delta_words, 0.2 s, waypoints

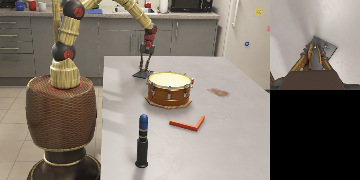R 77 669 1968, -13 99 5, 99 13 -1, 17. Base. Camera 694, 1 39 92, 100 -3 0

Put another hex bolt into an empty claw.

R right 0 close 7
